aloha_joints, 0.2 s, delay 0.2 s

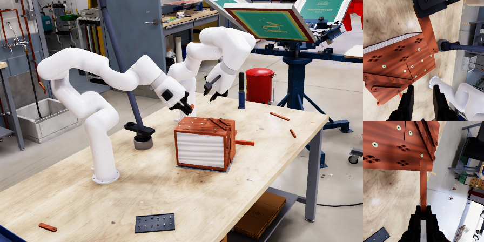R joints 12 -49 21 155 22 32 -98, 393 -121 328, 59 28 -76, 68 33 66, 8. L joints 26 35 8 49 18 126 130, 433 13 359, -59 0 -81, -81 1 59, 30. Camera 1299 -1315 907, -57 73 -39, 80 59 -7
[0.458, 0.610, 0.131, 0.855, 0.309, 2.195, 2.267, 0.34, 0.201, -0.849, 0.372, 2.705, 0.385, 0.551, -1.715, 0.08]

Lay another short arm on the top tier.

[0.396, 0.506, 0.099, 1.035, 0.509, 2.087, 2.507, 0.34, 0.204, -0.741, 0.451, 2.573, 0.408, 0.492, -1.705, 0.00]
